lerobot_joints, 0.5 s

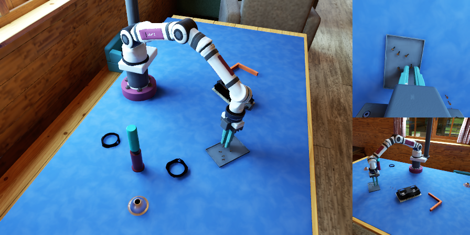R joints 23 62 63 -24 66 92, 469 -220 24, -6 -7 -100, -77 63 0, 12. Camera 486 -901 814, -22 67 -71, 95 31 0
{"j1.pos": 22.9, "j2.pos": 62.1, "j3.pos": 63.3, "j4.pos": -23.7, "j5.pos": 66.0, "j6.pos": 91.6, "grip.pos": 15}

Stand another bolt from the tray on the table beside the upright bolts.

{"j1.pos": 23.0, "j2.pos": 62.6, "j3.pos": 63.1, "j4.pos": -23.6, "j5.pos": 65.6, "j6.pos": 91.7, "grip.pos": 15}
